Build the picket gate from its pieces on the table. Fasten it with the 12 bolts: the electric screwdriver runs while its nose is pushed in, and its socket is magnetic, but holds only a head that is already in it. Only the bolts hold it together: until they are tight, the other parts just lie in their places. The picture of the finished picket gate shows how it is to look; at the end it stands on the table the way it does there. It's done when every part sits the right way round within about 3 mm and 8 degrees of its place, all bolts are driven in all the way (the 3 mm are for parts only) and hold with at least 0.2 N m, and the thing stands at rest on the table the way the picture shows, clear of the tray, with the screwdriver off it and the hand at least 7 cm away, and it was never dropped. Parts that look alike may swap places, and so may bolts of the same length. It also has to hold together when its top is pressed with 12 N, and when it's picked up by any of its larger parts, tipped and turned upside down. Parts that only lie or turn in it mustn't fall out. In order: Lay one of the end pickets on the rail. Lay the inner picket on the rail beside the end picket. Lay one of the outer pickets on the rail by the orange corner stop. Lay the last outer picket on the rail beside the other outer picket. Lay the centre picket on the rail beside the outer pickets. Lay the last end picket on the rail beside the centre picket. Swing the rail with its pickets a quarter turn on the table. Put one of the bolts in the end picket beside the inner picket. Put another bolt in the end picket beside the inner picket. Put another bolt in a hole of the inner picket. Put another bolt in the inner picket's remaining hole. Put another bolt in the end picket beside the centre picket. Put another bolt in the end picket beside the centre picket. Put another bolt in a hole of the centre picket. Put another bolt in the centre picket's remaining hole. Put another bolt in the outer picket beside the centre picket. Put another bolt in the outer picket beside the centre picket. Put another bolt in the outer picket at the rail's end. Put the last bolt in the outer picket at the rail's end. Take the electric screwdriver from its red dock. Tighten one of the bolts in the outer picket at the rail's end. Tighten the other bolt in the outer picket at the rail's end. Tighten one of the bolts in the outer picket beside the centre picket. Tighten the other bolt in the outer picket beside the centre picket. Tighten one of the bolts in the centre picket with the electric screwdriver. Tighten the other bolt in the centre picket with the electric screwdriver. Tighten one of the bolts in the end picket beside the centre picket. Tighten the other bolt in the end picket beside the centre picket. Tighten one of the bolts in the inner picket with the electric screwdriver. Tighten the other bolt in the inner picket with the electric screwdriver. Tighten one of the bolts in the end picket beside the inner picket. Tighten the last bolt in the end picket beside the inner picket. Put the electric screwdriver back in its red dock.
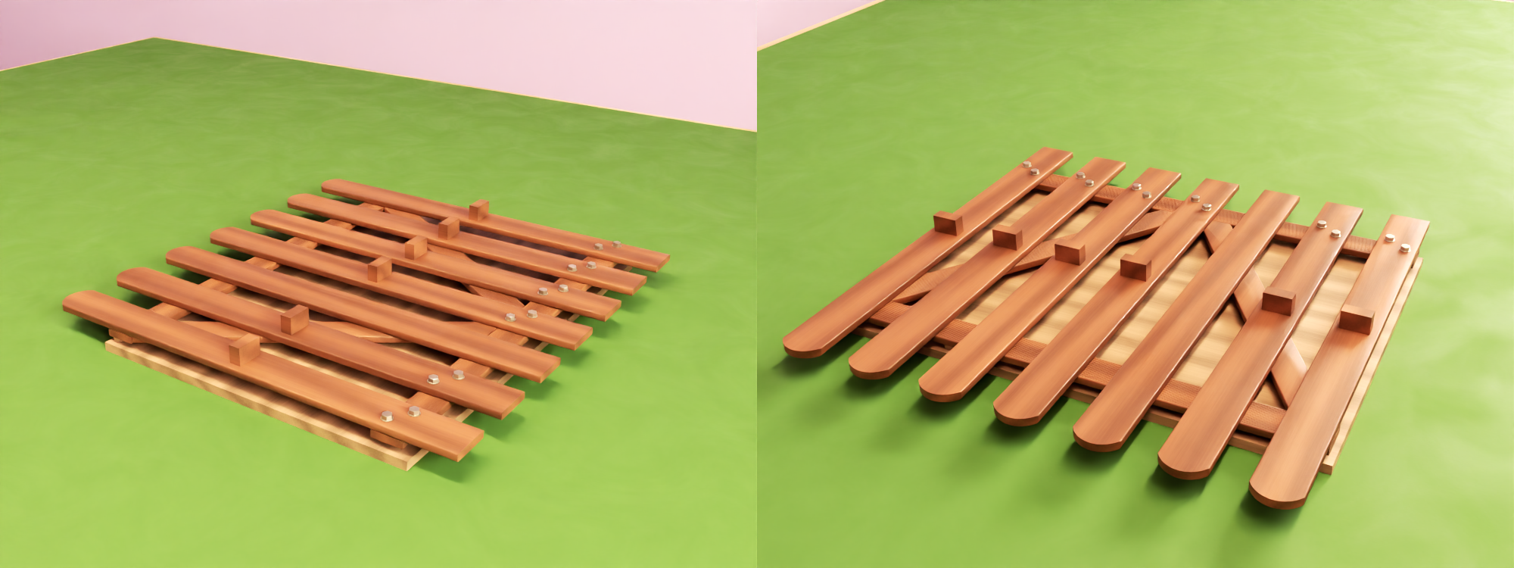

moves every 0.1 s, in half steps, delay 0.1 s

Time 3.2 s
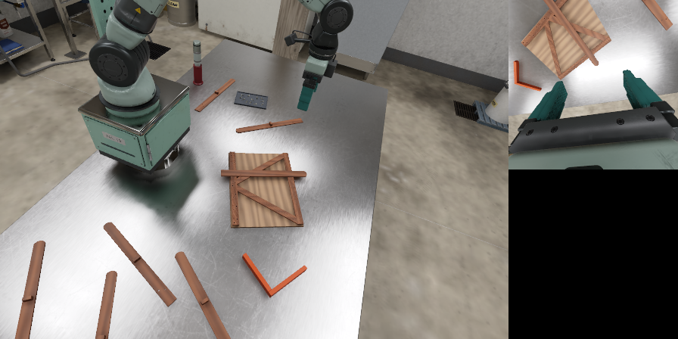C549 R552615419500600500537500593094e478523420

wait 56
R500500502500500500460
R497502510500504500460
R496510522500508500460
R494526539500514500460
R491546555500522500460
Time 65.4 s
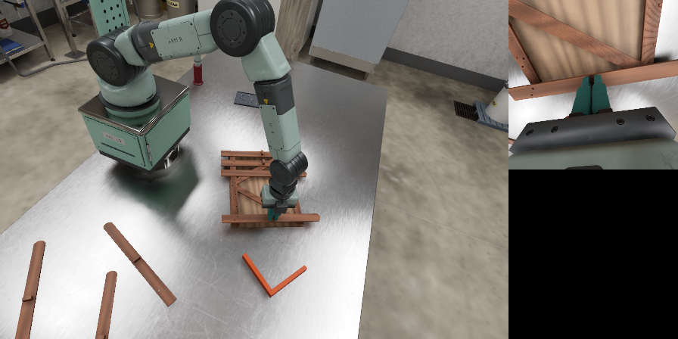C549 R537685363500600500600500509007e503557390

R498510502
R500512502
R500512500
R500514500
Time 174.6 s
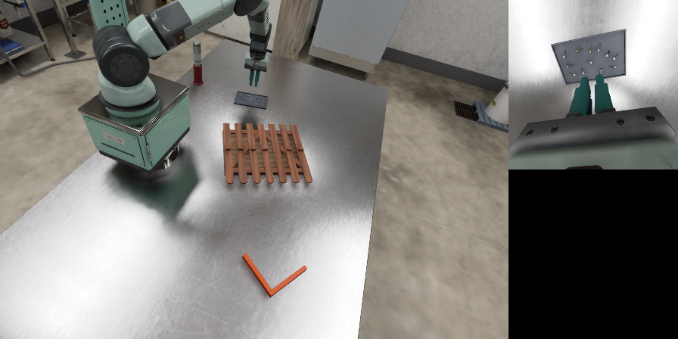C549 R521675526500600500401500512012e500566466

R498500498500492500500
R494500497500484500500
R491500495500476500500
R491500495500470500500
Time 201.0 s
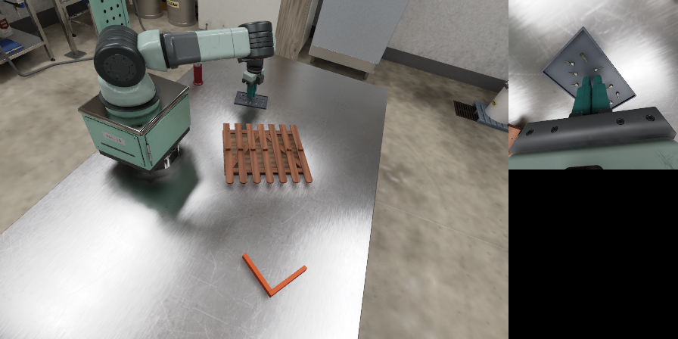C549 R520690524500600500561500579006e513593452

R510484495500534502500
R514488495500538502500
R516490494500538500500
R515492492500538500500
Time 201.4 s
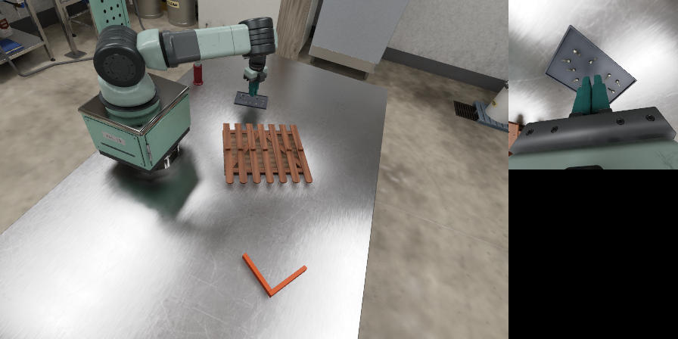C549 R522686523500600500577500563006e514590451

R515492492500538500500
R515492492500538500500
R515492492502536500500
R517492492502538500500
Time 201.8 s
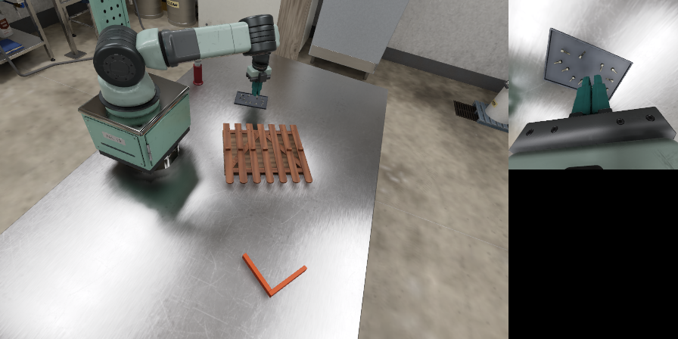C549 R525684522500600500592500540006e514588450

R517492492502538500500
R517492490502538500500
R517494488502538502500
R517496488502538502500
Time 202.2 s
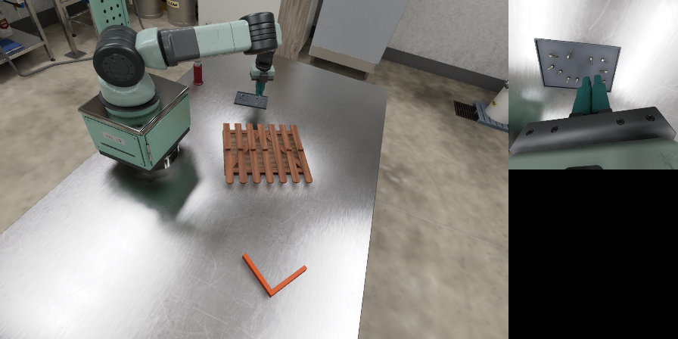C549 R528682520500600502599499513006e514586448

R517496488504538500500
R517494488504538498500
R517494488504538500500
R517494486502538500500
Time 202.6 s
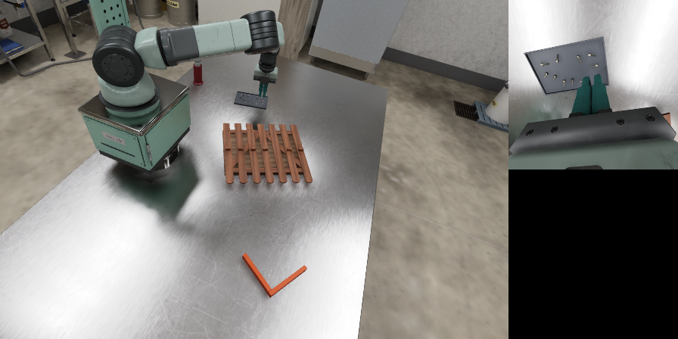C549 R532682517501600504599500485006e515584445

R517496486502538500500
R517496486504536498500
R519494484504538498500e502490482
R518494482504538498500
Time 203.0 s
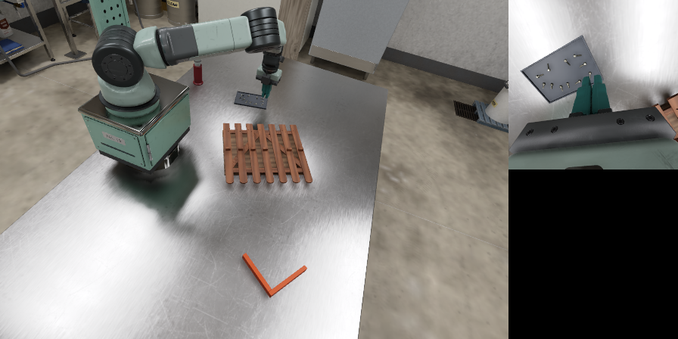C549 R536681515503600506591500459006e515581443

R518496482504538498500
R516496482506538495500
R516496482506536495500
R518494480506538495500
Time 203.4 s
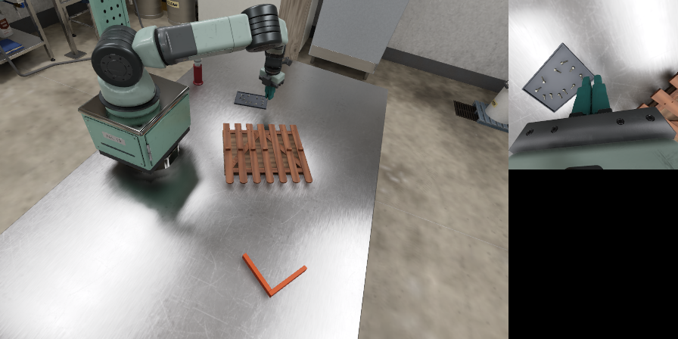C549 R539680511507599508576500435006e515579440

R518496478504538496500
R516494478503536494500
R516494478503536494500
R516494478503538494500
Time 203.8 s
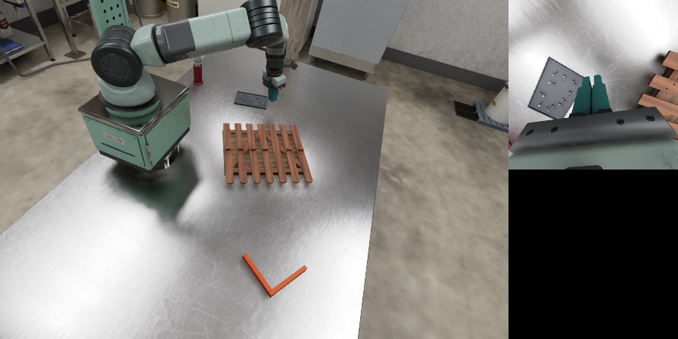C549 R543678507513599509556500417006e514574438

R518496478503538492500
R516496478503538492500
R516494478503536490500
R516496478503536490500
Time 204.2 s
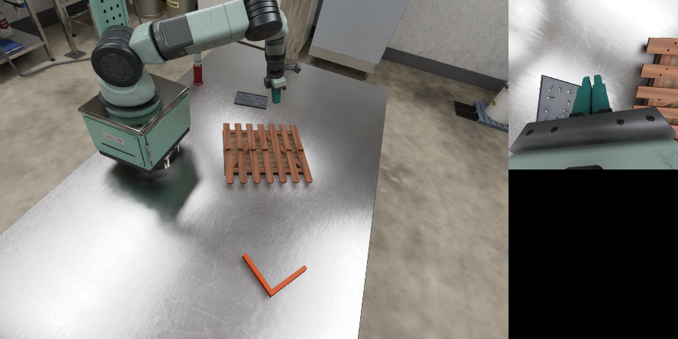C549 R546677502521598507531500405006e512569438

R516496478503536488500
R516496476501536488500
R514494477499536488500
R514496477499536486500
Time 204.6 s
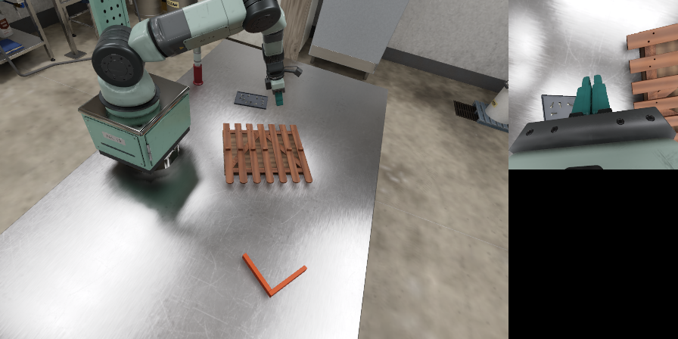C549 R550676497530595502505500400006e510565441

R516496474498536484500
R516496474496534484500
R515494472496534484500
R515494472494534482500
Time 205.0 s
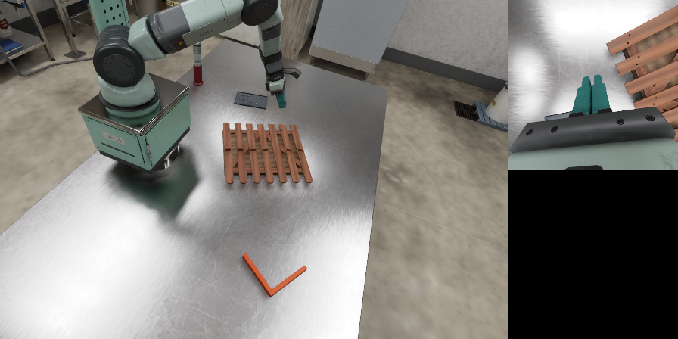C549 R553676492539592492480500402006e508562446

R515494472492534483500
R514496475492532481500e496510524
R513496473490530481500
R515498472488530479500
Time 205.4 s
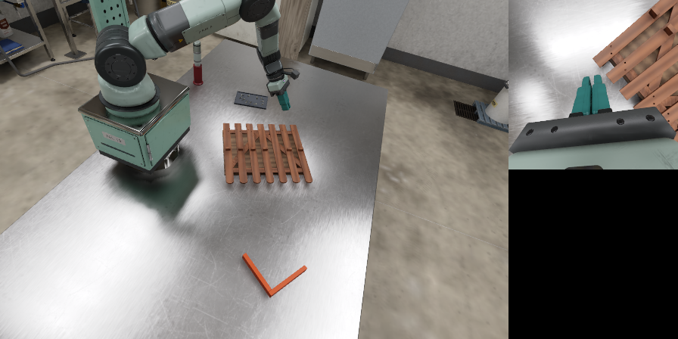C549 R556674486547585477456500410006e506563451

R516498474486528479500
R516500474484528477500
R518498474482526478500
R518500474480524478500
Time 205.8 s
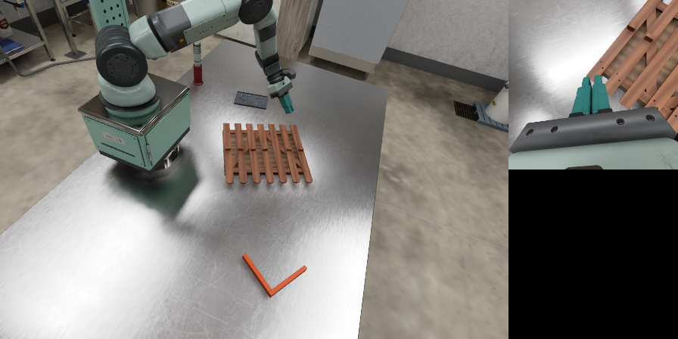C549 R559674481553575459438500421006e505567458

R518500474478522476500
R516502474476518476500
R516502474476516476500
R518504476474512476500
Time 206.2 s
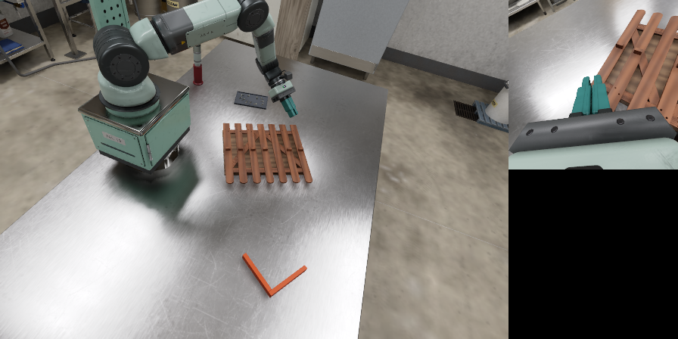C549 R563674475556557440427500432006e504577466

R518506478472510477500
R518508480472508477500
R516512480474506478500
R513520485478502482500
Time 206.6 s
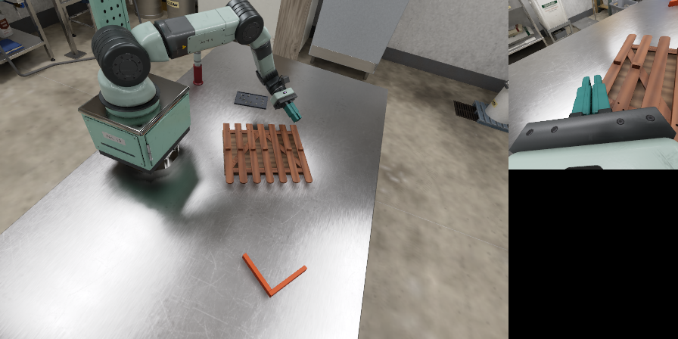C549 R567675470558535426421500438006e502591473

R509524491483500488500
R506524495
R502522498
hold
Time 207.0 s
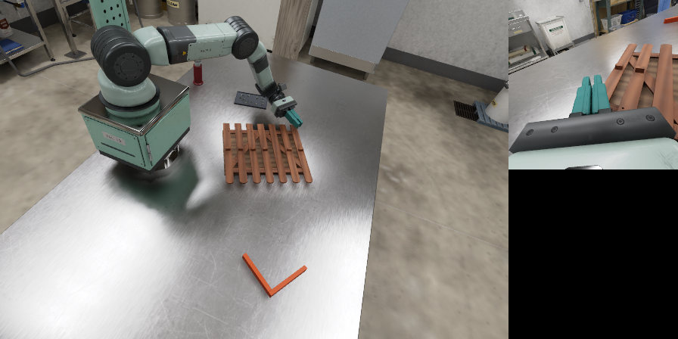C549 R569680468559519422420500440006e501604476

R500506500
hold
R500500500
hold
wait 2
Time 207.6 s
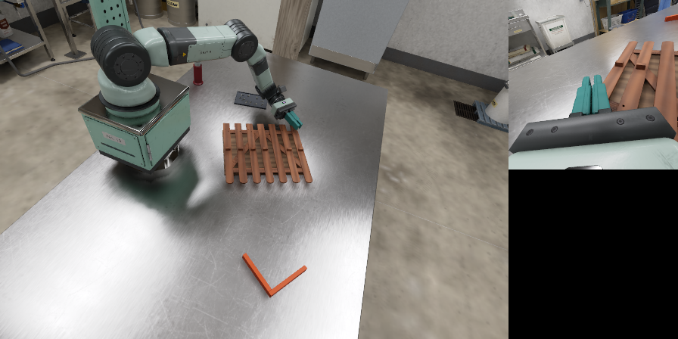C549 R569681468559520422420500439006e501605476

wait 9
R500502500
R500506500
R500508500
R500508500
R500508500
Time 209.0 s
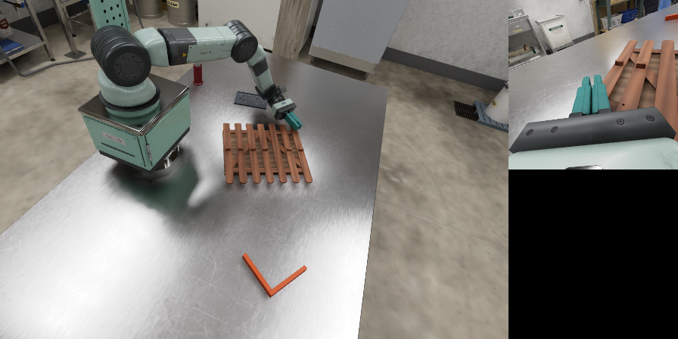C549 R569682468559520422420500439006e500606476

R500508500
R500506500
R500504500
R500504500
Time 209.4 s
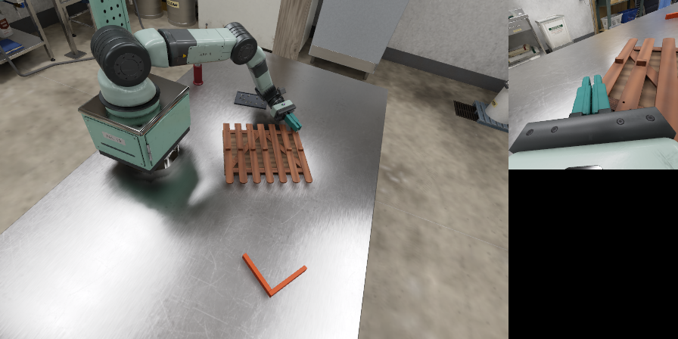C549 R569684468559520422420500439006e500608476

hold
R500502500
R500502500
hold
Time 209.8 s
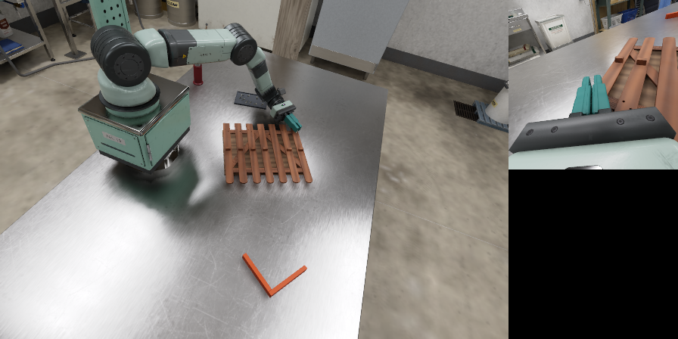C549 R569684468559520422420500439006e500608476

R500502500
R500504500
hold
R500504500
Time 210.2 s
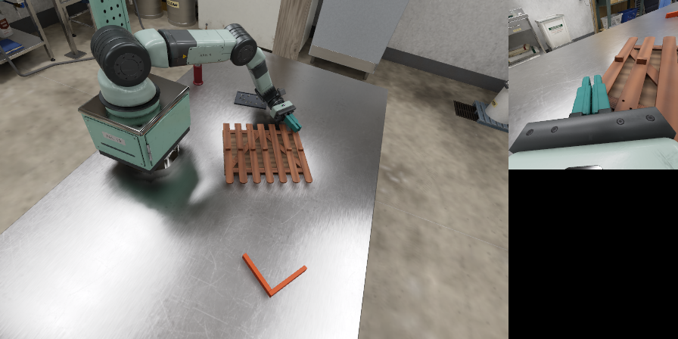C549 R569685468559520422420500439006e500609476

R500504500
R500506500
hold
hold
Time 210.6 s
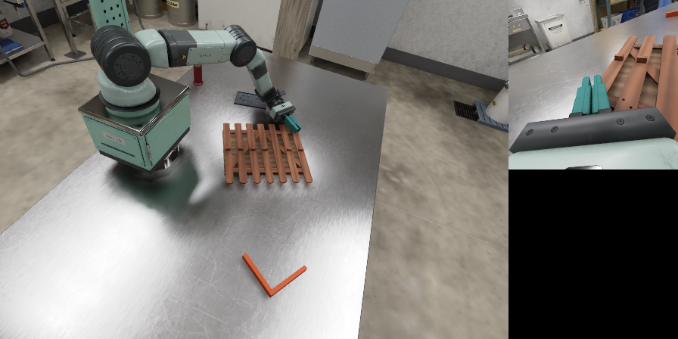C549 R569686468559520422420500439006e500610476

hold
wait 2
Re512506483
hold
R500504500
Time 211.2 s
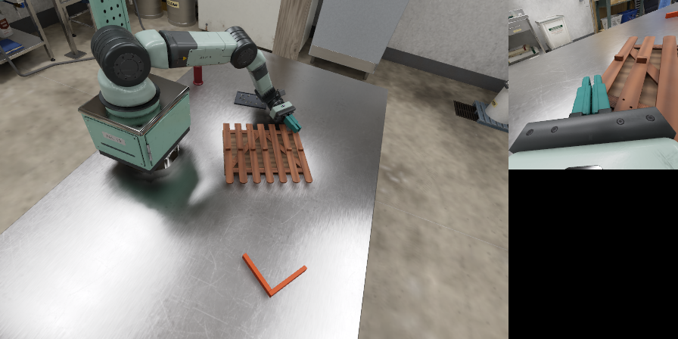C549 R569686468559519422420500440006e501610475

hold
hold
R500502500
R500502500502500500514
R498502500502500500506
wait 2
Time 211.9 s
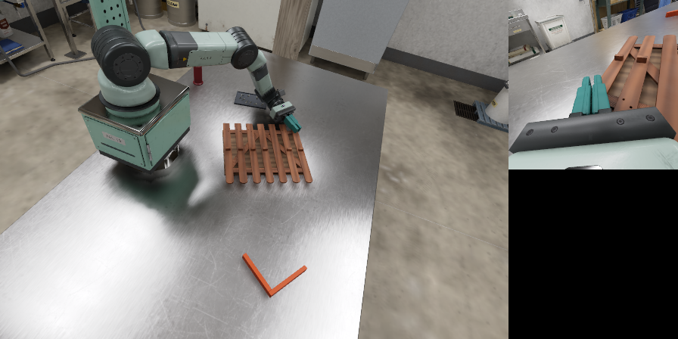C549 R569686468559520422420501439013e502610474

hold
hold
hold
hold
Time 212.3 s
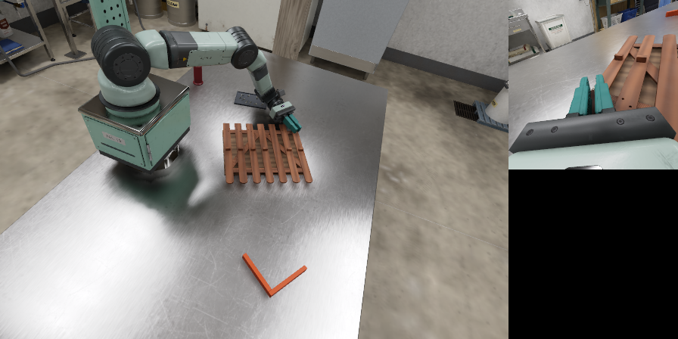C549 R569686468559520422420501439012e502610474

hold
hold
hold
hold
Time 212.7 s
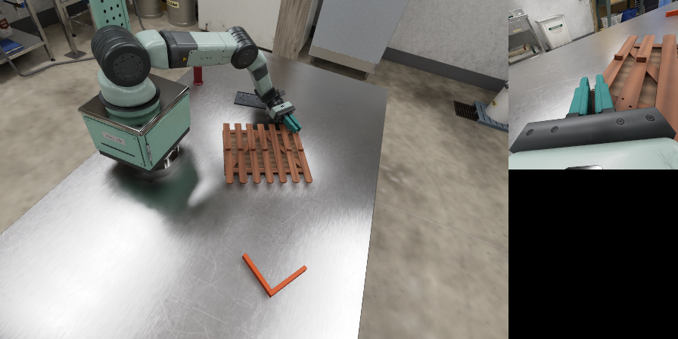C549 R569686468559520422420501439012e502610474

hold
hold
hold
hold
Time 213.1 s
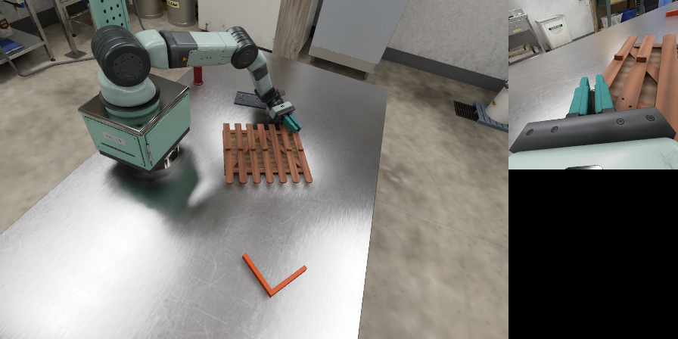C549 R569686468559520422420501439012e502610474

hold
hold
hold
hold
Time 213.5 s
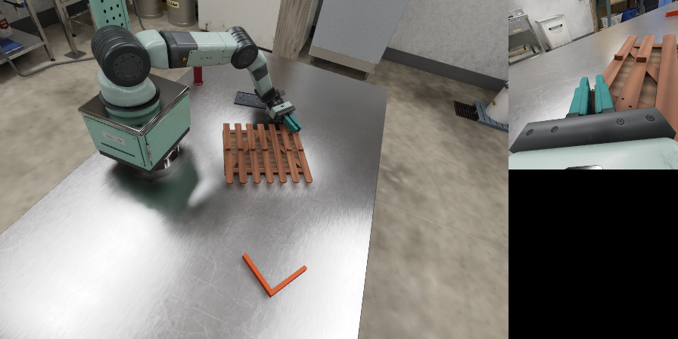C549 R569686468559520422420501439012e502610474

hold
hold
hold
hold
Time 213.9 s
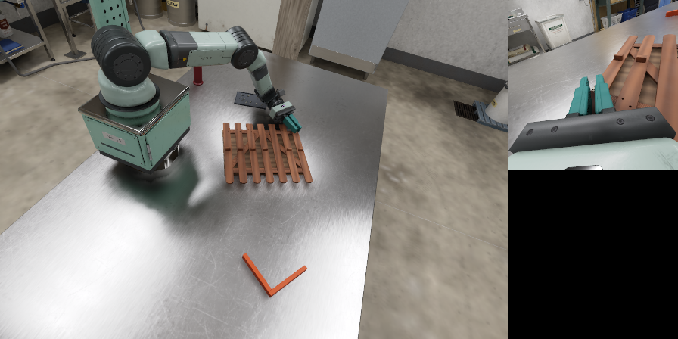C549 R569686468559520422420501439012e502610474

hold
hold
hold
hold
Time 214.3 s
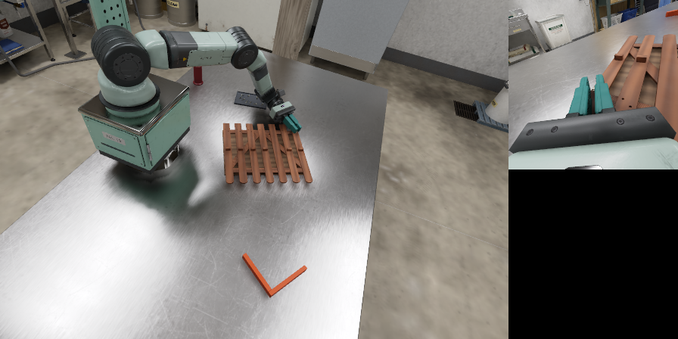C549 R569686468559520422420501439012e502610474

hold
hold
hold
hold
hold
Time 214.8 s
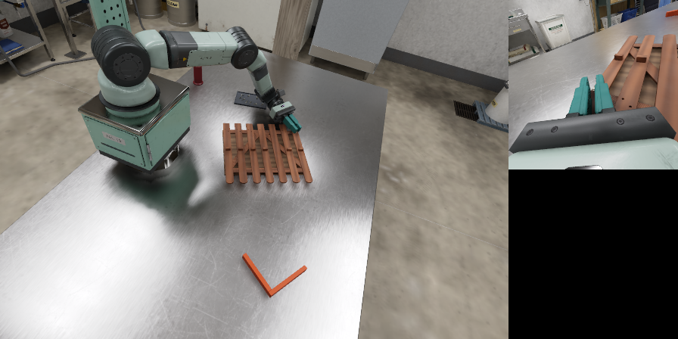C549 R569686468559520422420501439012e502610474

hold
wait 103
R502496500
R502486500
R498478500
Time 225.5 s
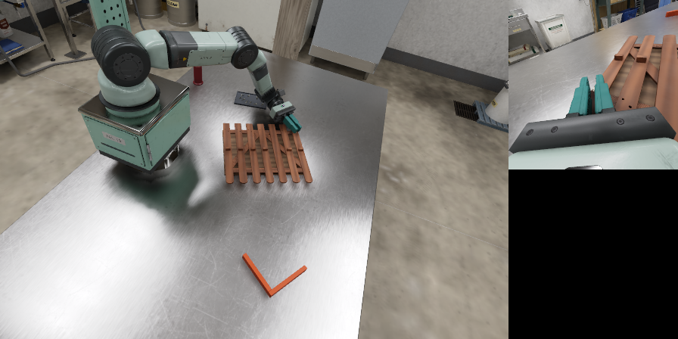C549 R569685468559520422420500439012e502610474

R488476499502500504500
R476476496509500507500
R457480490517498512500
R439484488524496518503
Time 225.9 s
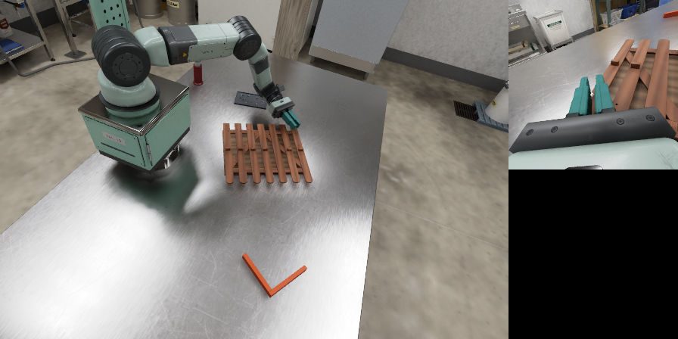C549 R565680467559525423421500439012e503602473

R427486491526492522500
R427488493526488524497
R427490495526484524500
R432492499524482524500
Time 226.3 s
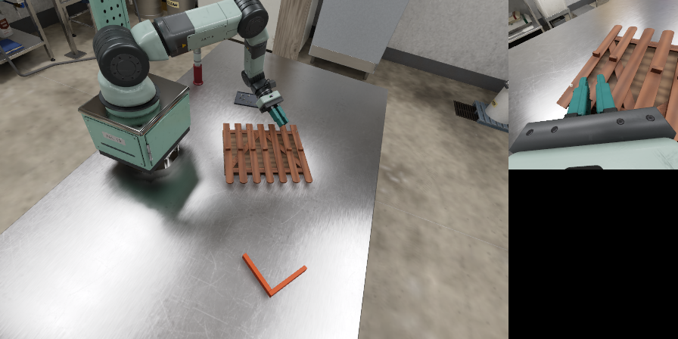C549 R550677465559548435426500433010e505581467

R438496502522480524500
R444496506520476524500
R450496505516474523500
R456496504514472521500
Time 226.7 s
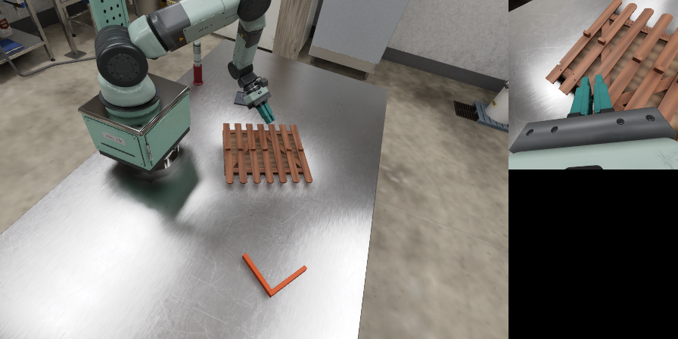C549 R538676466559566453438500422010e504566458

R458496506514470521500
R461498510512470519500
R463498512510468519500
R467496511508468519500
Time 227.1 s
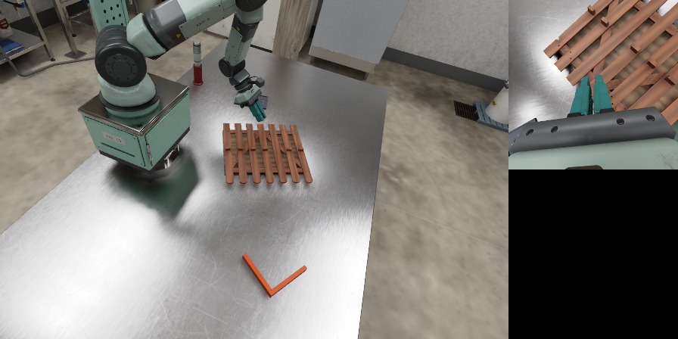C549 R529676468557578473456500410010e503557451

R471498509506466518500
R471498511506464516500
R473500511504464516500
R475500513502466516500
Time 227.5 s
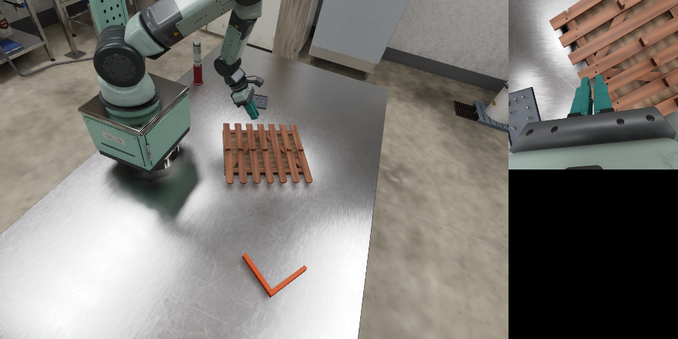C549 R523675470551585490480500402010e502551445

R477500512502466516500
R479498514501464514500
R481500514499462512500
R483500514499464512500
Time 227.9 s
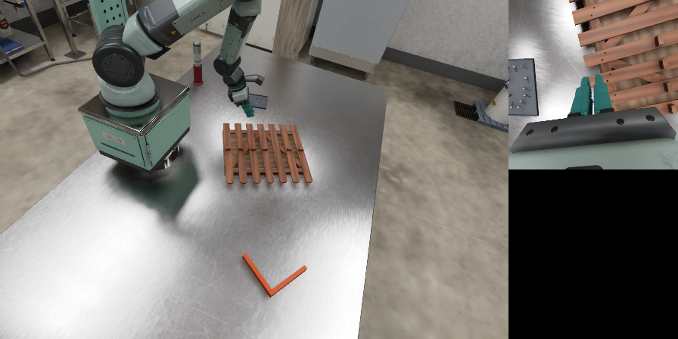C549 R518675473543590502506500400010e501547440

R485500516499464512500
R485500516497464510500
R485500516497464510500
R487500515497464510500
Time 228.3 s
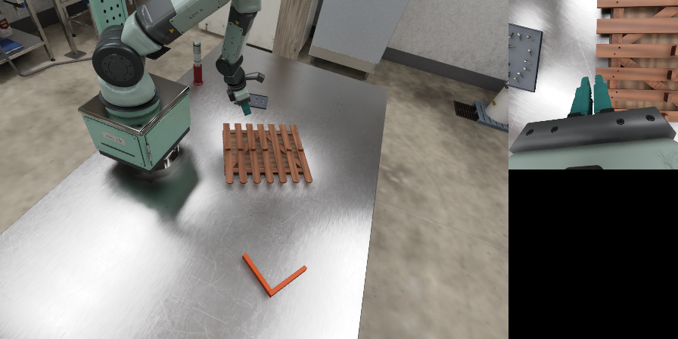C549 R515675476534593511532499405010e499545439

R488500517497462508500
R490500517497462508500
R491500515495462509500
R491500515495462507500
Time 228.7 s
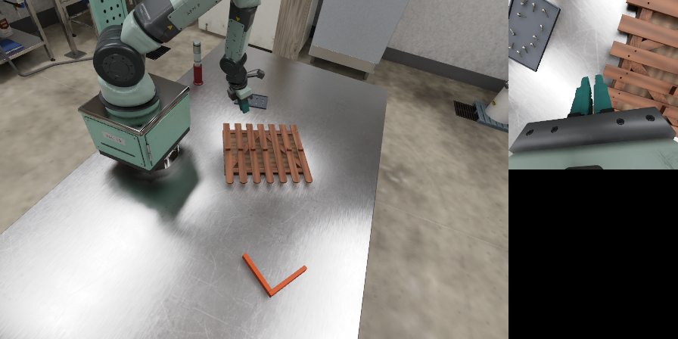C549 R512675479524596516557500418010e497543441

R492500517494462505500
R494500517494462505500
R492500519494464505500
R494500519494464505500
